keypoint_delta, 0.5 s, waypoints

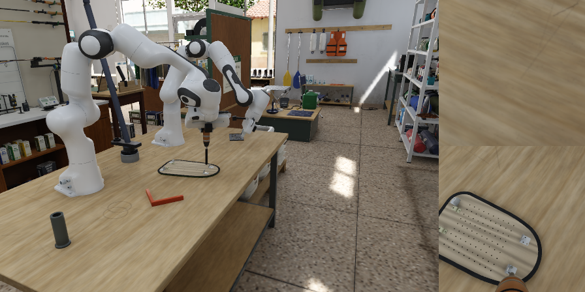R -68 370 1349, -12 81 58, 99 3 17, 33. L 133 510 1742, -47 88 -1, -1 0 100, 8. Camera 605, -1 32 95, 100 2 0

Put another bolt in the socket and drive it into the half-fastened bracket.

R500499500510501501490500498 L492498564564513547526513550
